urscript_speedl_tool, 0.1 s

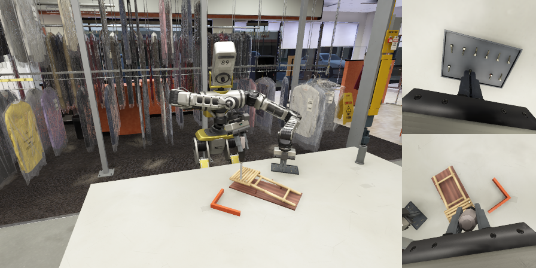R 184 400 921, 25 92 -30, -78 0 -62, 27. L 448 615 1111, 0 100 0, 95 0 -30, 2. Base. Camera 630, -1 34 94, 100 2 0

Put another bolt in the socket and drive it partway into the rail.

speedl(in_tool([0.007, -0.001, 0.003, 0.00, 0.00, 0.00]), a=5) # right
rq_move(254) # right
speedl(in_tool([0.000, 0.000, 0.000, 0.00, 0.00, 0.00]), a=5) # left
rq_move(248) # left
set_base([0.000, 0.000, 0.00])
